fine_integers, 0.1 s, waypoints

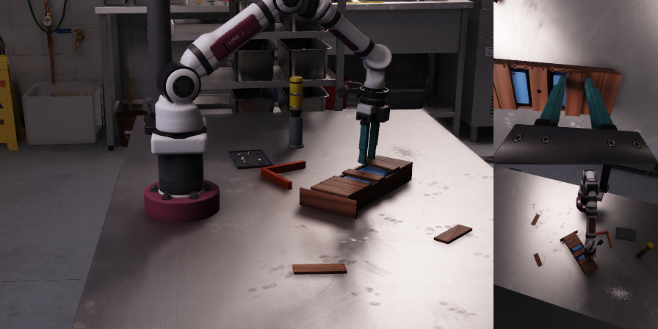R 453 147 67, -5 4 -100, 67 74 0, 32. Camera 49 -1636 621, 6 95 -30, 100 -6 -1
45275,14734,6714,-11049,-28739,-330,3247

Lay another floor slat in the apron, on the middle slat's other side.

45328,14729,6222,-11157,-28710,-334,2938
